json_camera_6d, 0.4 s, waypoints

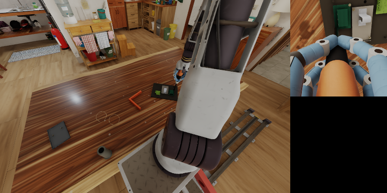R 248 -137 727, -6 61 79, -97 -24 11, 0, tips 20 -7 145, 18 5 145, -18 4 145, -18 -9 146. Base. Head -34 50. Camera 1378, 0 -64 -77
{"arm": {"position": [0.248, -0.137, 0.727], "rotation": [-0.255, 0.755, -0.604, -0.965, -0.235, 0.113], "gripper": 0.000, "thumb": [0.020, -0.007, 0.145], "index": [0.018, 0.005, 0.145], "middle": [-0.018, 0.004, 0.145], "ring": [-0.018, -0.009, 0.146]}, "base": [0.000, 0.000, 0.000], "head": [-0.595, 0.873]}

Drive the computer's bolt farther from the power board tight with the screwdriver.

{"arm": {"position": [0.243, -0.142, 0.730], "rotation": [-0.256, 0.741, -0.621, -0.966, -0.213, 0.144], "gripper": 0.000, "thumb": [0.019, 0.002, 0.141], "index": [0.018, -0.010, 0.138], "middle": [-0.018, -0.009, 0.138], "ring": [-0.018, 0.007, 0.138]}, "base": [0.000, 0.000, 0.000], "head": [-0.594, 0.873]}
